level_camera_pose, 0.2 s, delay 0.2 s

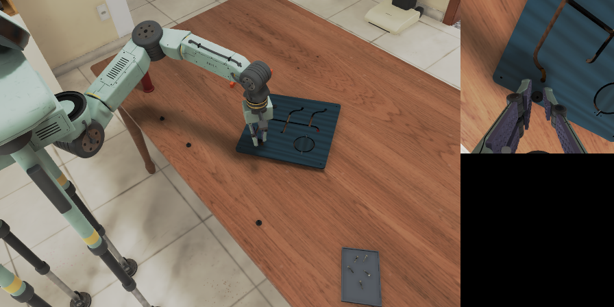R -9 942 865, -1 100 0, 98 1 18, 17. Base. Camera 1014, -8 76 65, 99 11 0
R498736466499600500598501518017 B500500500

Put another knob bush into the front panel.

R500741470500600500598500518000
